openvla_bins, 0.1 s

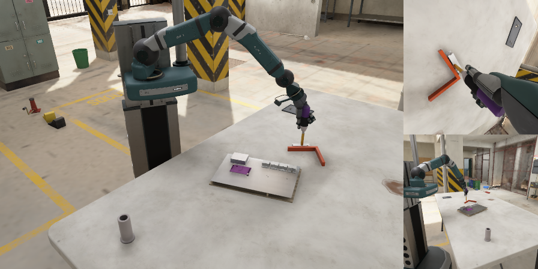R 479 -42 1443, 53 78 -35, 36 17 92, 0, tips 71 93 78, 22 50 86, 5 41 73. Base. Camera 815, -4 -88 -48

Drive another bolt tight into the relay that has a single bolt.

128 128 128 128 128 128 0 128 128 128 128 128 128 128 128 128 128 128 128
